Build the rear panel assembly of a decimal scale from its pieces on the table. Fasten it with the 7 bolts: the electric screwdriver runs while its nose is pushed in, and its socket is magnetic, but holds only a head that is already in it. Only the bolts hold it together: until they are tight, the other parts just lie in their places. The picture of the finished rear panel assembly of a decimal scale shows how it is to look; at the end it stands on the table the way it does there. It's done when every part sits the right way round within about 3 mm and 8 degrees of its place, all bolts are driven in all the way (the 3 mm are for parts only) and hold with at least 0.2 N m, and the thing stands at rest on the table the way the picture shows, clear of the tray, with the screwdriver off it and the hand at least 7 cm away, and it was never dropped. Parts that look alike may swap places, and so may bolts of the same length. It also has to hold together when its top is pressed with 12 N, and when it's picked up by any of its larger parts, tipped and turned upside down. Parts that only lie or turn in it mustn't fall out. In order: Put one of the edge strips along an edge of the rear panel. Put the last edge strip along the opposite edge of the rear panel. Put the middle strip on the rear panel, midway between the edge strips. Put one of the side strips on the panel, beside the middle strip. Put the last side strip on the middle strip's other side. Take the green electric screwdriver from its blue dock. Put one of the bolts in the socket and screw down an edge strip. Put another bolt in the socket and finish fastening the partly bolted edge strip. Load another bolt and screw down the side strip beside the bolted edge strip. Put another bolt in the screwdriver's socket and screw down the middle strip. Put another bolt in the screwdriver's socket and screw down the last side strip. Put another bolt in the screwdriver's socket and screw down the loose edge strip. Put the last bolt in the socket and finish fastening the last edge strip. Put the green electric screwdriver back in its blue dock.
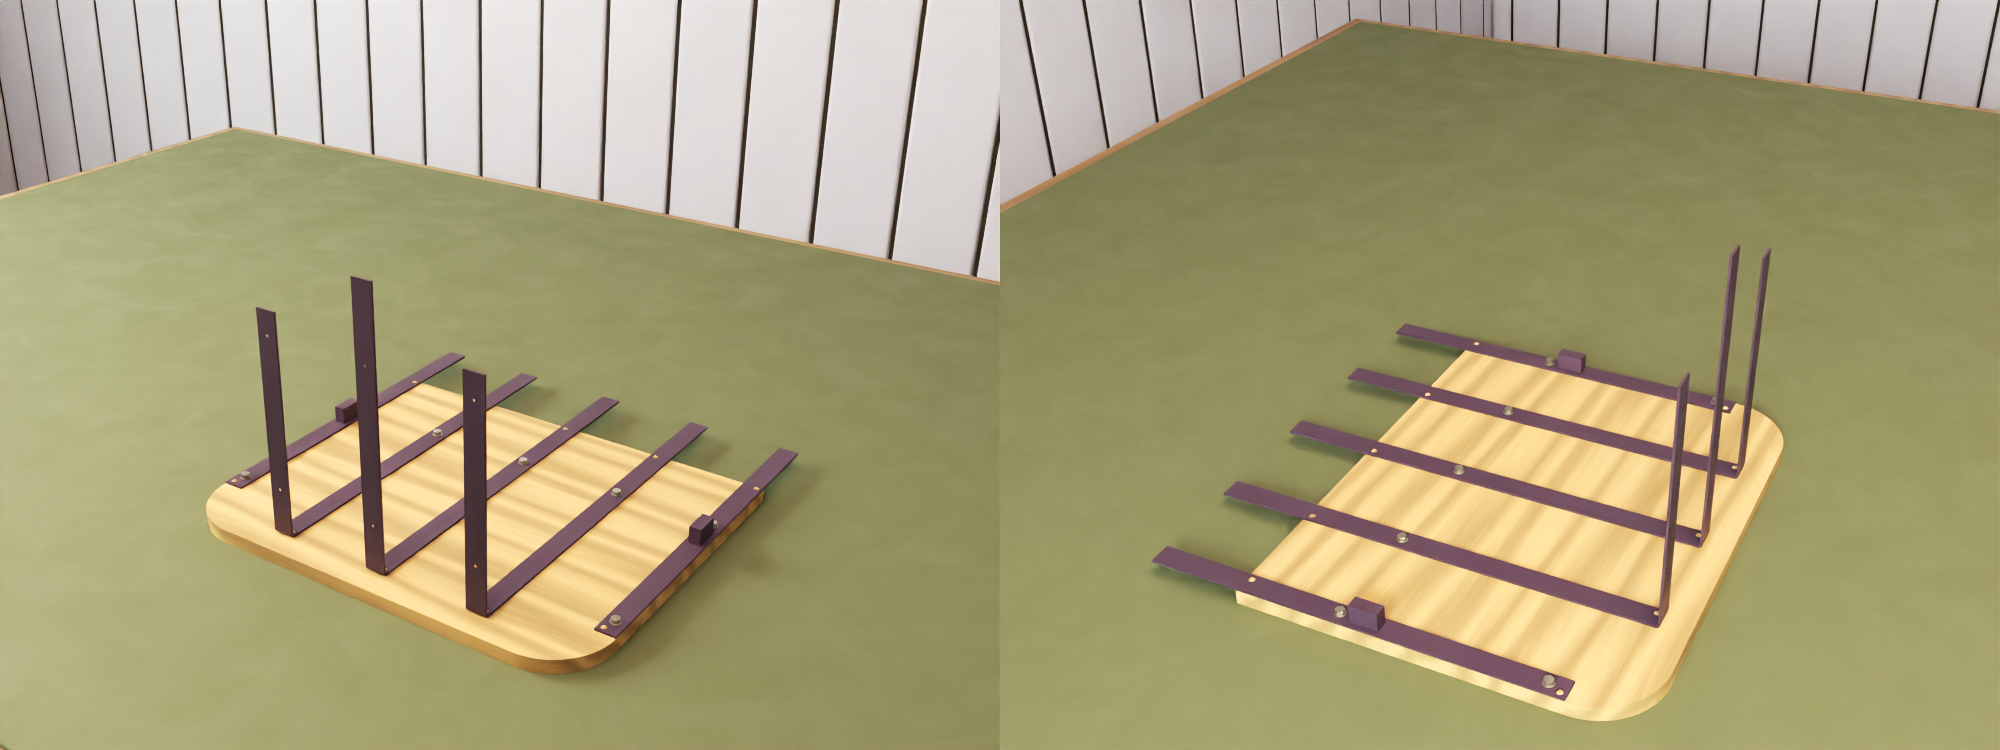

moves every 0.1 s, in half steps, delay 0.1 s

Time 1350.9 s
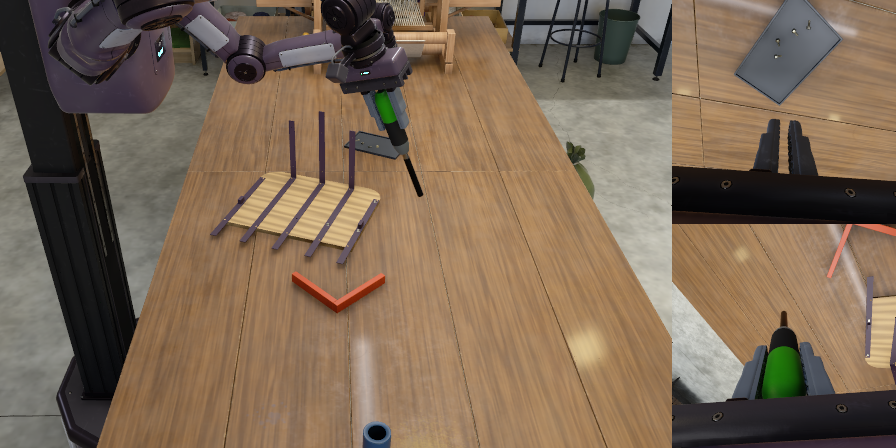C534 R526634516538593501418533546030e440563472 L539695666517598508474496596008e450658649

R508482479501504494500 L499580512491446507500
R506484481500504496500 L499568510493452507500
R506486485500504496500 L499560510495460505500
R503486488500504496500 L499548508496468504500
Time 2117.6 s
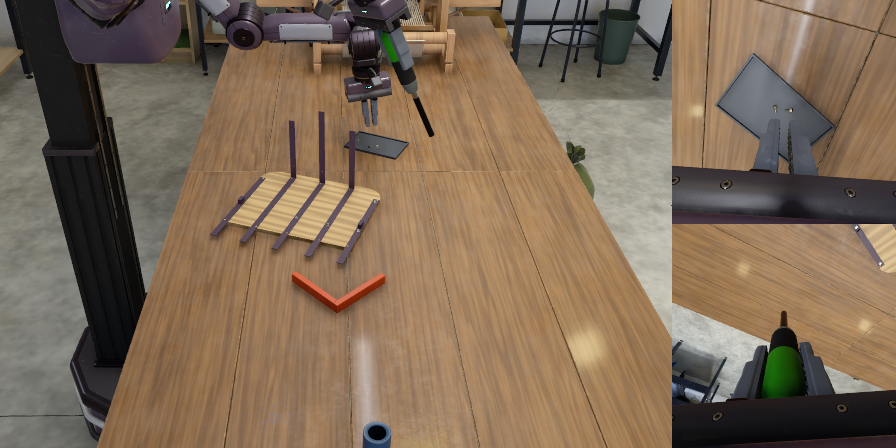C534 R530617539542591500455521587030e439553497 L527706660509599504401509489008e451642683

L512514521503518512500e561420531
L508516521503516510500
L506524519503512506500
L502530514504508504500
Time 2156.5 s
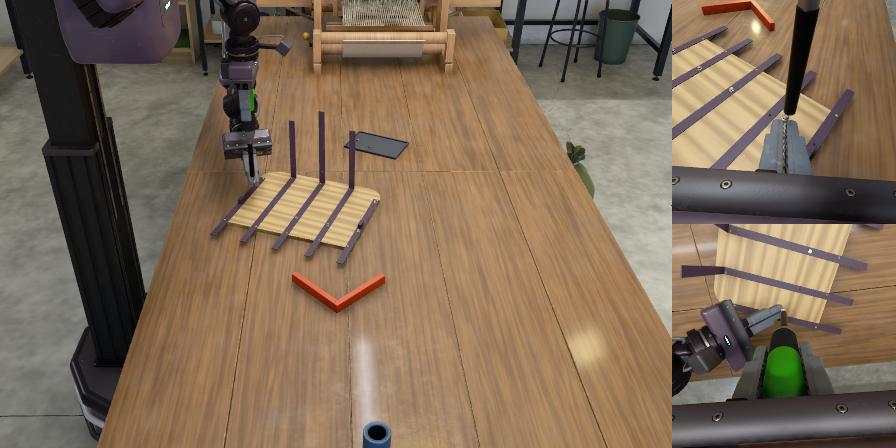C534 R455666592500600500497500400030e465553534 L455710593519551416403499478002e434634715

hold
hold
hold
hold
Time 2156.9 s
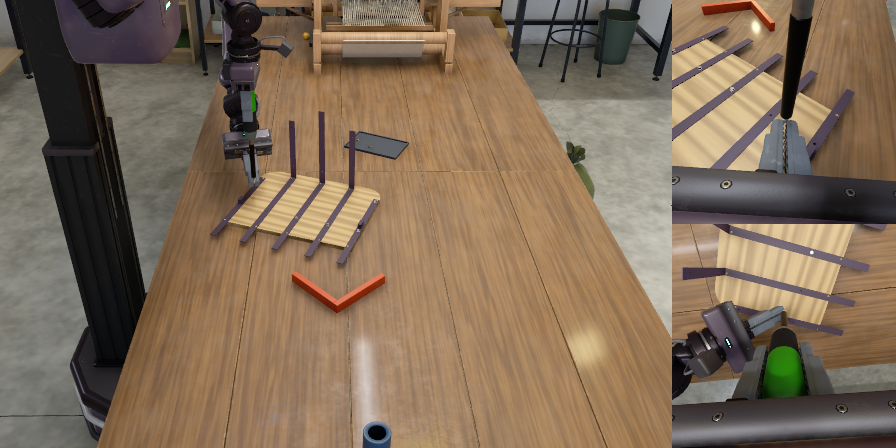C534 R456667592500600500497500400030e465553534 L455710593519551416403499478002e434634715

hold
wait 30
R498502498
R498506498500494500500
R498504500500480500500
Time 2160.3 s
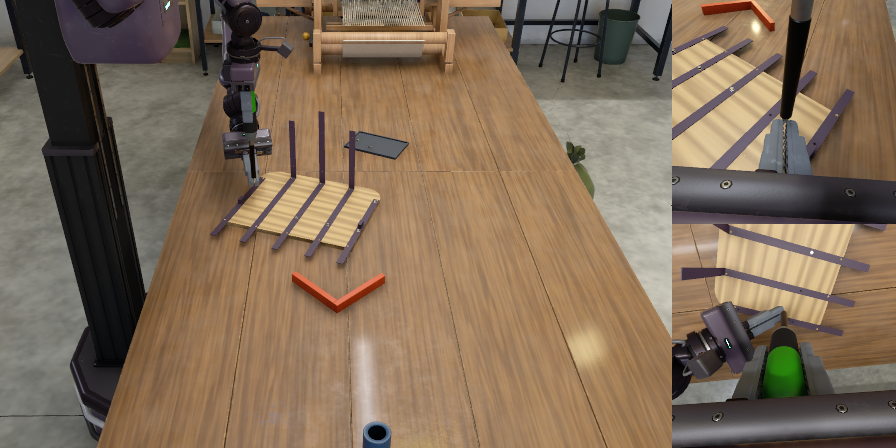C534 R456668592500600500499500400030e466554534 L455710593519551416403499478002e434634715

R498500500500468500500
R498498500502464500500
R498498498502464500500e496490502
R498498498502464500500
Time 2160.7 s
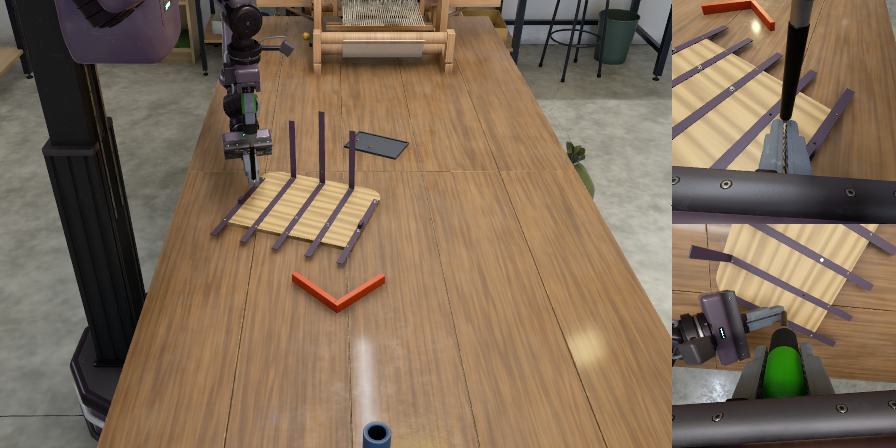C534 R456668592499600500525500403030e465552535 L455710593519551416403499478002e434633715

R496498500500462500500 L498498498
R498498500500462500500
R498498500502462500500
R498498500502464500500
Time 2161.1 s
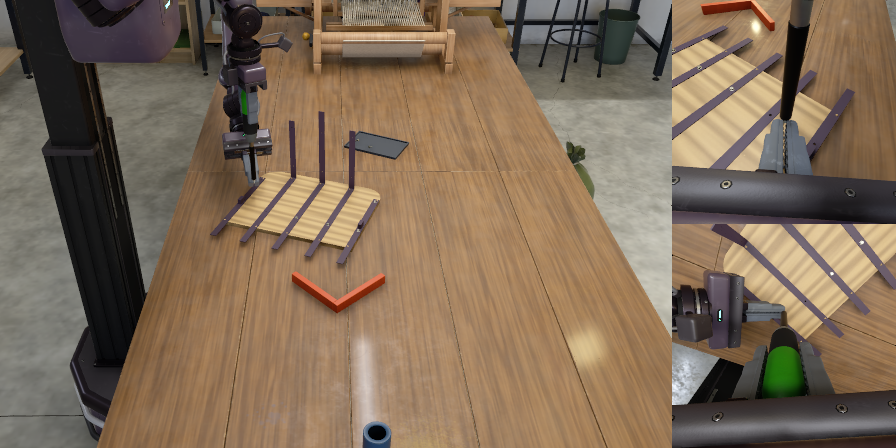C534 R456668592499600500552500414030e465551536 L455710593519551416403499478002e434633715

R496498500500464500500
R496498500500464500500
R498498500502464500500e493490505
R498498500502462500500
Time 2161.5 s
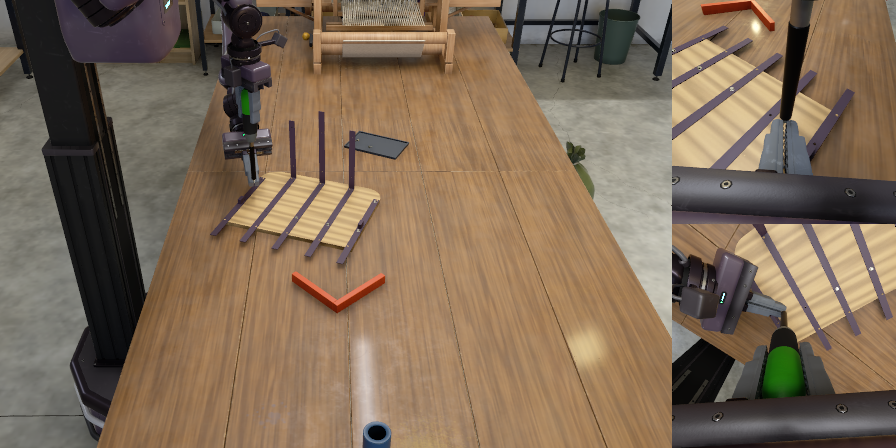C534 R456668592500600499573500432030e464549537 L455710593519551416403499478002e434633715

R498498500500462500500
R498500500500464500500
R498498500502474500500
R496498500502500500500
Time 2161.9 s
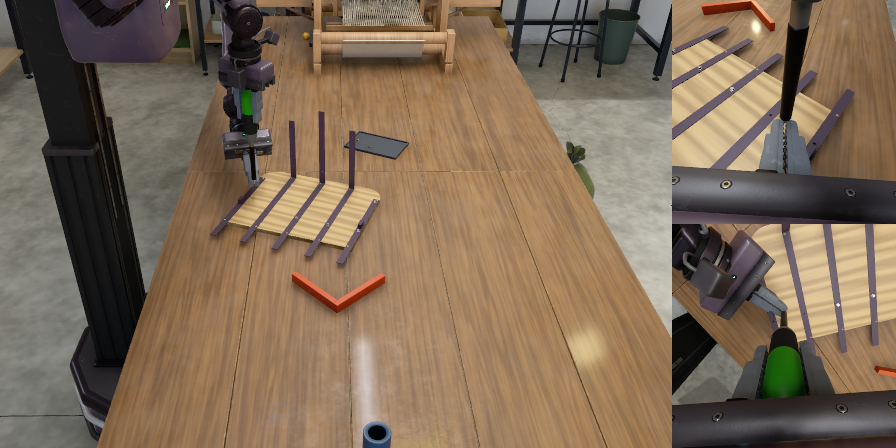C534 R456668592500600499588500453030e463548538 L456710593519551416403499477001e434633715

R496498500502522500500
R498498500502518500500
hold
hold
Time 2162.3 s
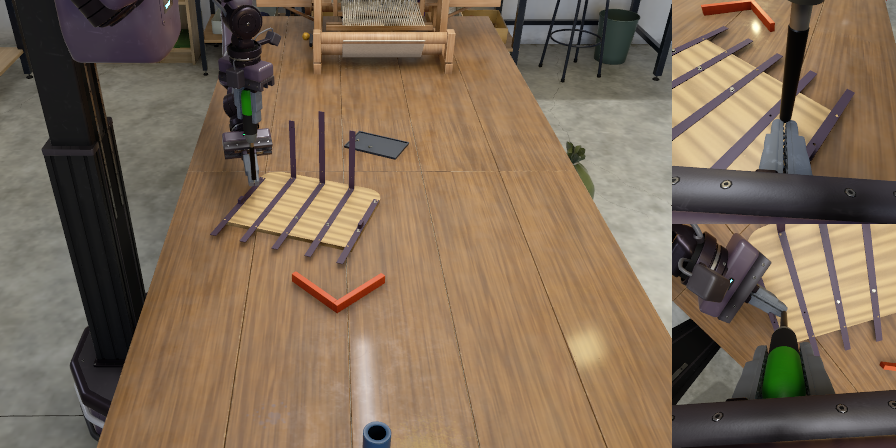C534 R456668592500600500583500445030e464549538 L456710593519551416403499478001e434633715

hold
hold
hold
hold
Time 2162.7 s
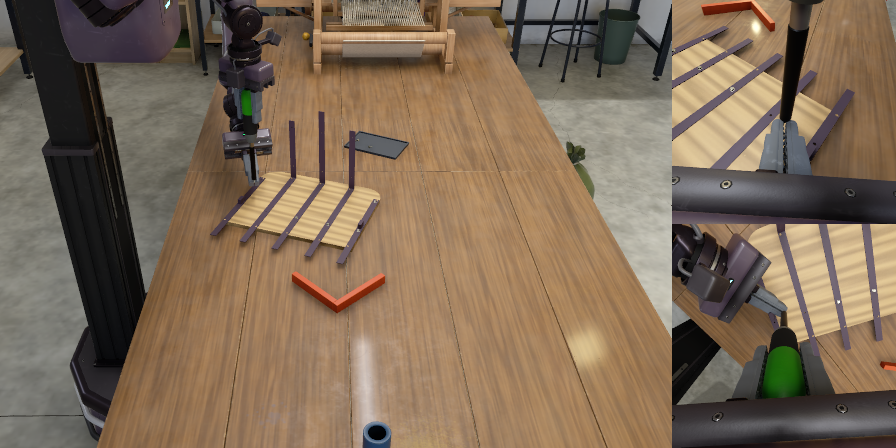C534 R456668592500600500583500444030e464549538 L455710593519551416403499478001e434633715

hold
hold
hold
hold
hold
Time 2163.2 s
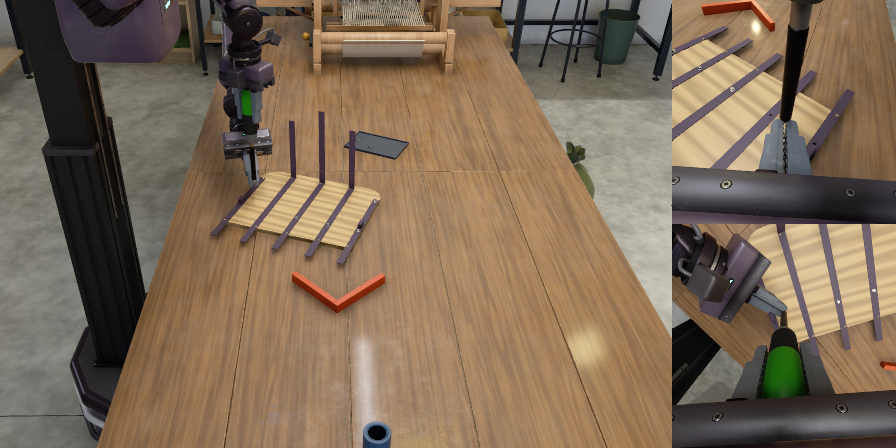C534 R456668592499600500583500444030e464549538 L455710593519551416403499478001e434633715

hold
hold
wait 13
R498498500500502500500
R498498500500516500500
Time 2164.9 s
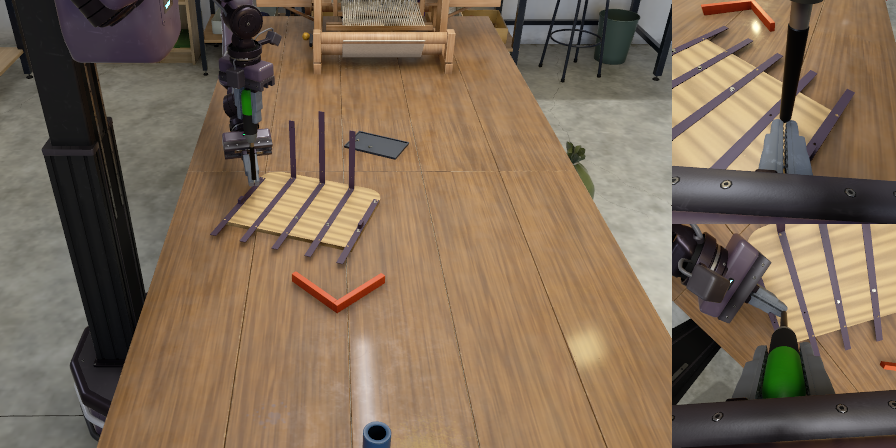C534 R456668592499600499583500444030e464549538 L455710593519551416403499478002e434633715

R496498500502532500500
R496496500502536500500
R498496500502536500500e500504496
R498498500502538500500
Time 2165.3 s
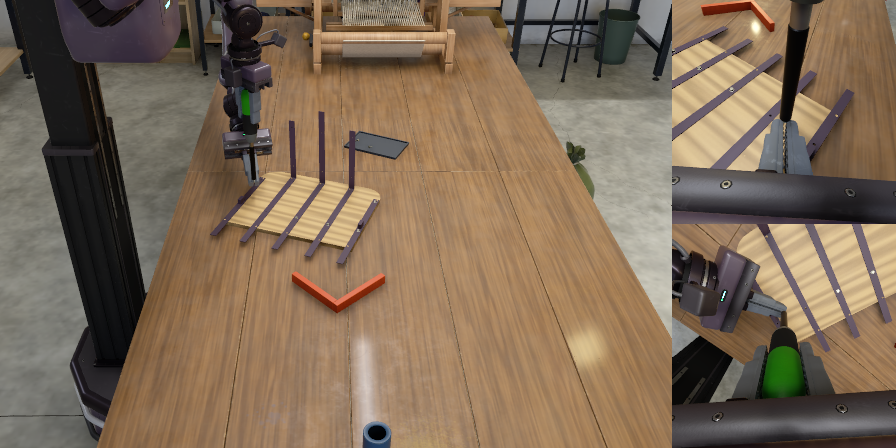C534 R456668592499600500566500425030e464550537 L455710593519551416403499478002e434633715

R496498500502538500500
R496498500500536500500
R498496500500536500500
R498496500502538500500
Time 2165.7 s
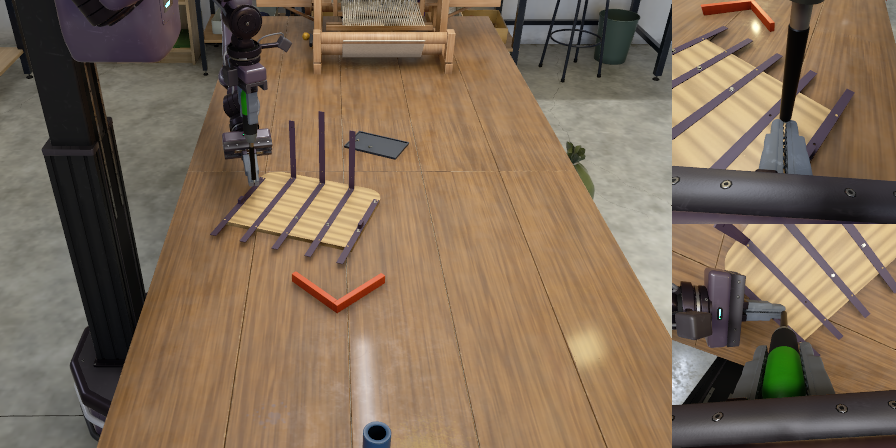C534 R456668592500600499542500409030e465552536 L455710593519551416403499478002e434633714

R498498500502538500500
R498498500502536500500
R498496500500536500500e498504498
R498496502500538500500
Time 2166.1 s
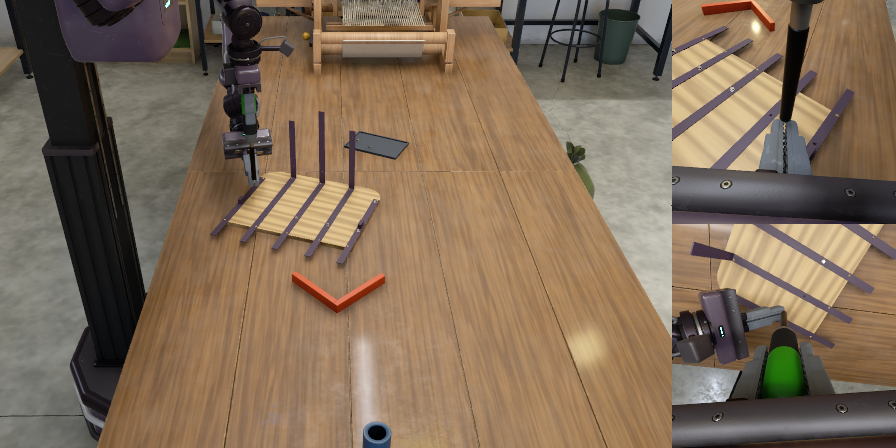C534 R456668592499600500514500401030e466553535 L455710593519551416403499478001e434633715

R498496502502532500500
R498496500502504500500
R498498498502478500500
R496498498502480500500
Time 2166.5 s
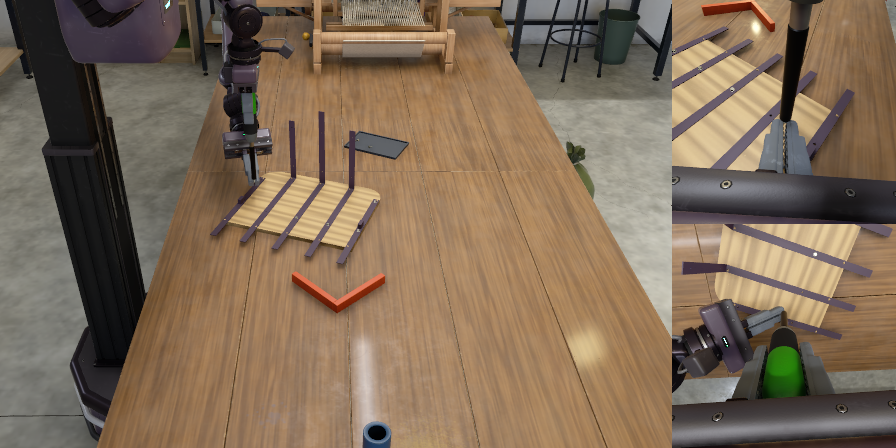C534 R456668592499600500509500400030e466554534 L456710593519551416403499478002e434633715

hold
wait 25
L498500498500500500514
L498500498500500500508
hold
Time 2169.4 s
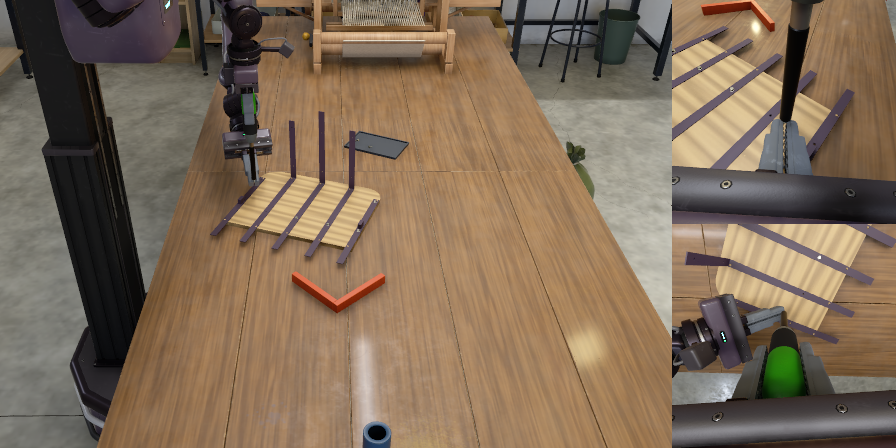C534 R456668592500600500512500401030e466554534 L455710593519551416403499478002e434634715

hold
R498498500500500500500
hold
hold
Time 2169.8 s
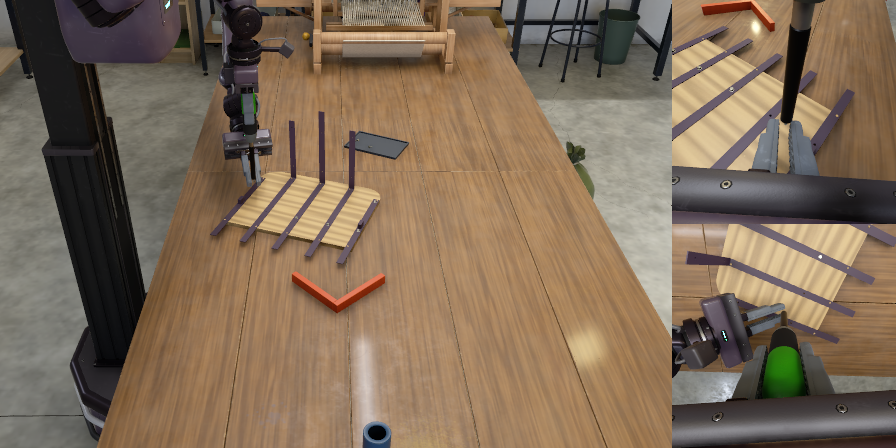C534 R456668592499600500512501401030e466554534 L455710593519551416403499478009e434634715

hold
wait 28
L498504500500500500503
L500518498504500500503
R501496494 L501530492508500501490
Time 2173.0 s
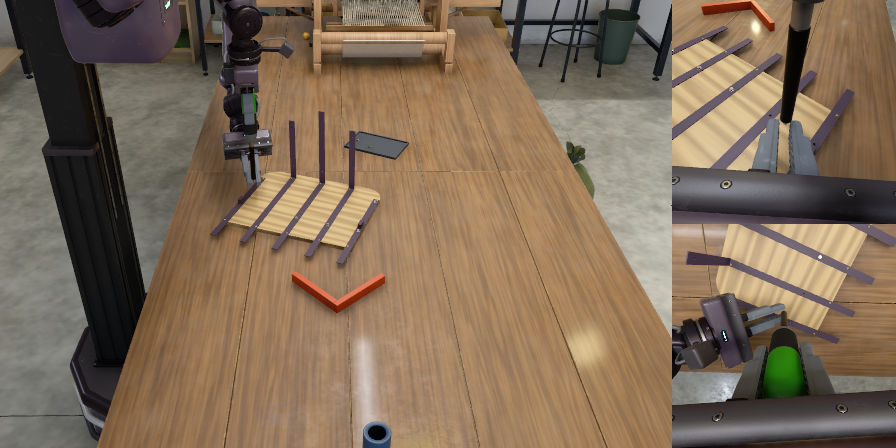C534 R456668592499600500512500401030e466554534 L455711593519551416403499478009e435634714

R506498483 L504534486516500502500
R512500469500498500500 L506534485520500504500
R515508461500494500500e489498473 L505528491
R514516463500490500500 L498520496504500500500
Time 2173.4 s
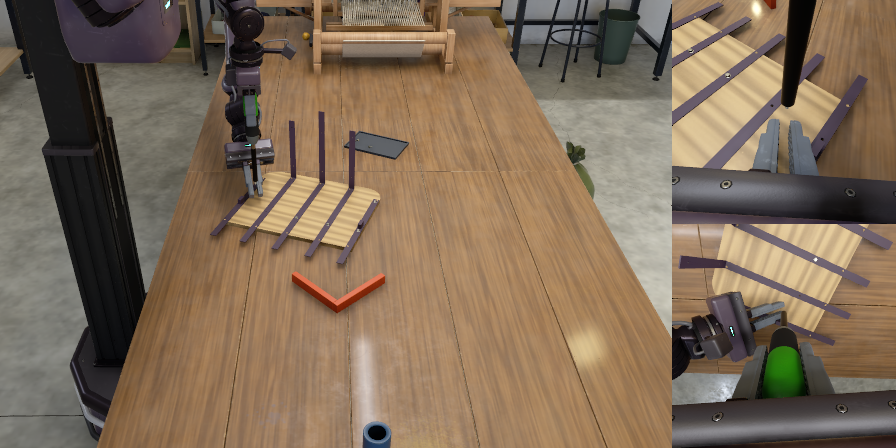C534 R458668588499600500513500401030e464554529 L457718590517560422403499478000e438637709

R513526471498486500500
R508532479498486500500e508534481
R503530488500490500500e512548479
R500524496e512544483
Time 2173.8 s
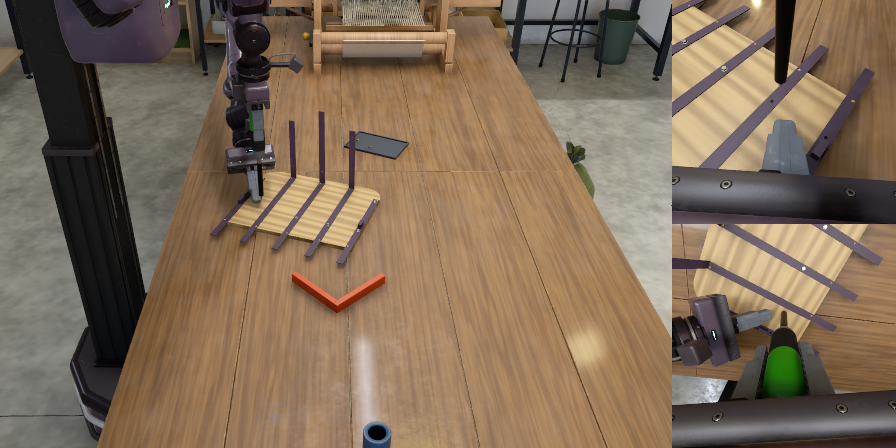C534 R461675582499600500523500403030e465560525 L457720590517561423403499478000e438638708

hold
hold
L498502502
R498498500
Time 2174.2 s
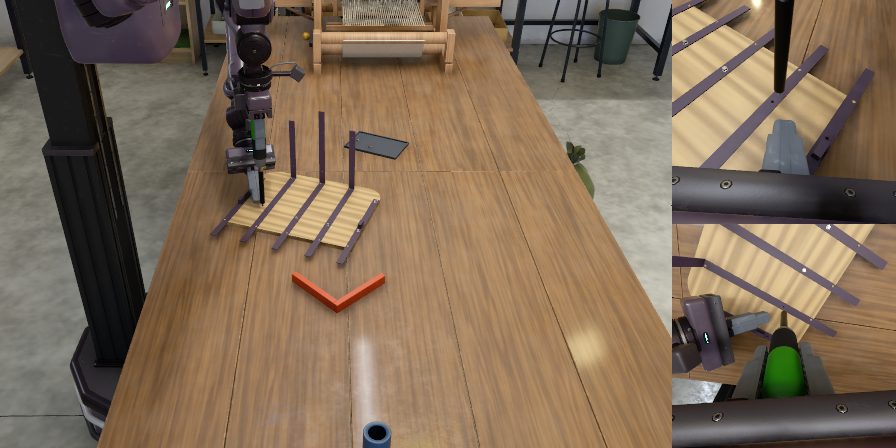C534 R461677582499600500523500403030e466563524 L457720590517561423403499478000e438638708

hold
hold
hold
hold
hold
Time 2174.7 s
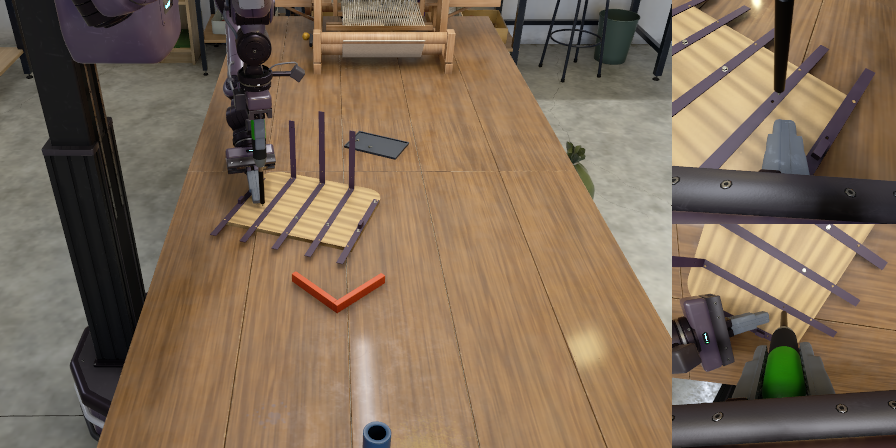C534 R461677582499600500523500403030e466563524 L457720590517561423403499478000e438638708

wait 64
R500500500
R502506500
R502508500
R504506500
R504506500e503518494
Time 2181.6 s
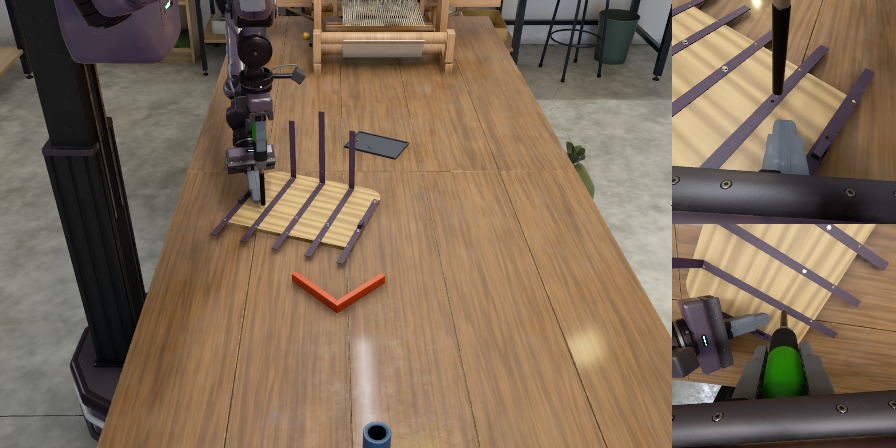C534 R462679582499600500523500403030e467564524 L457720590517561423403499478000e438638708

R502508500
R500506498e503522490
R500504500
R498504500
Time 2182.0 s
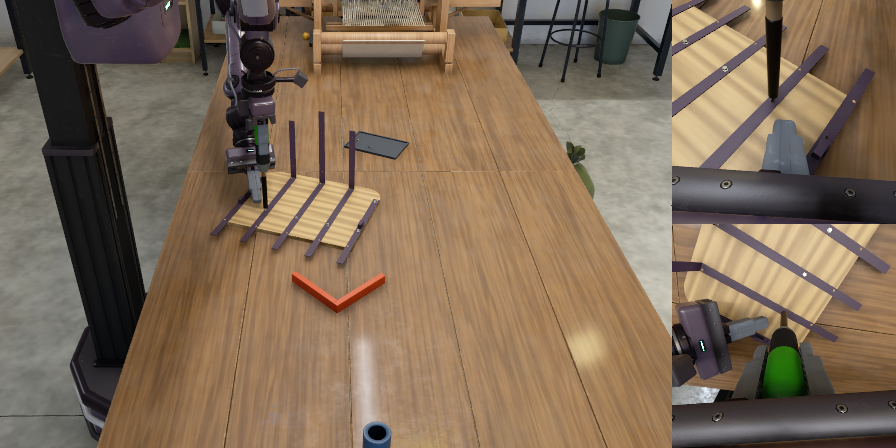C534 R463681582499600500523500403030e468569523 L457720590517561423403499478000e438638708

R496504500
hold
R498500500
R500500500
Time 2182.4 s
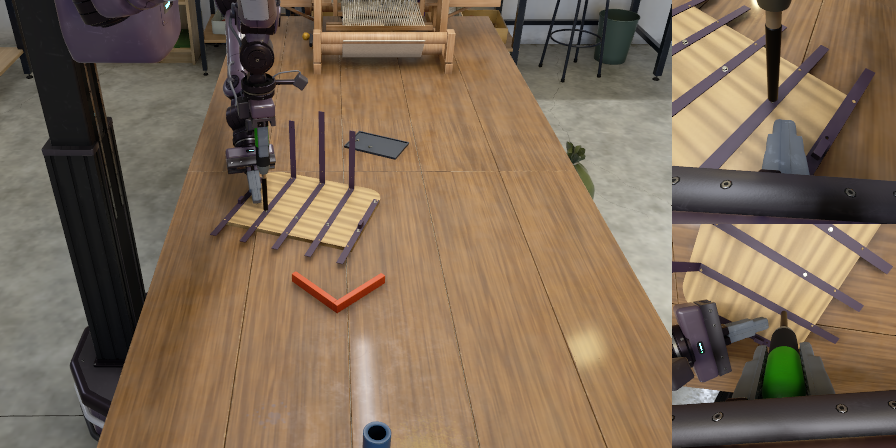C534 R463682582499600500523500403030e468569523 L457720590517561423403499478000e438638708

R500500500
R500500502
R498500502
hold
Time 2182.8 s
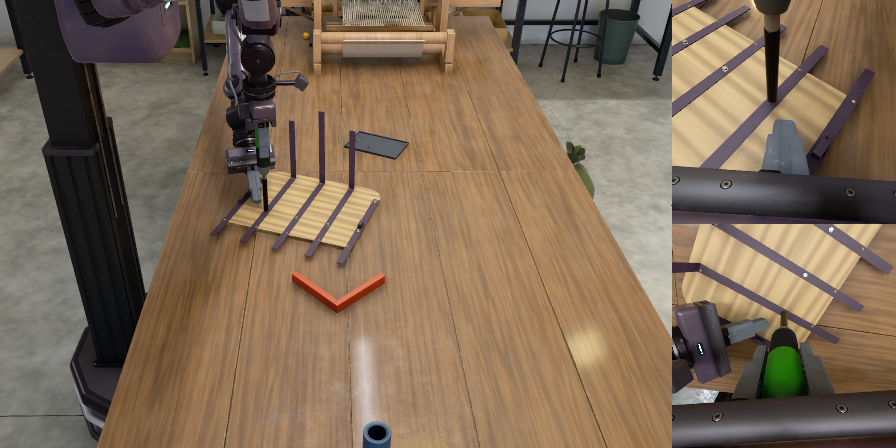C534 R463683582499600500523500403030e468570524 L457720590517561423403499478000e438638708

R496498502
R496498500
hold
R496500498
